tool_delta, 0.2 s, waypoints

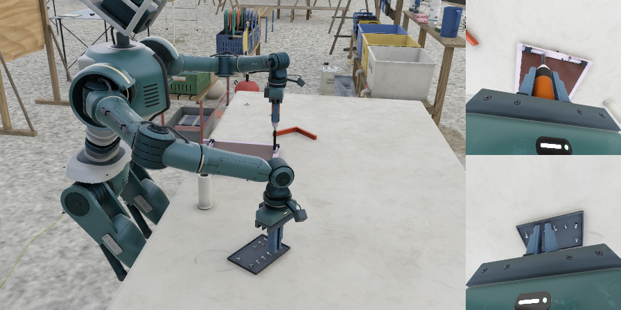R 112 699 996, 0 100 0, -67 0 -74, 8. L 162 572 1622, 0 100 0, -17 0 -99, 30. Base. Camera 738, 0 41 91, 100 -1 0

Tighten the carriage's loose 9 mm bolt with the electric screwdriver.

R500500500500500500501 L500500501500500500470 B500500500
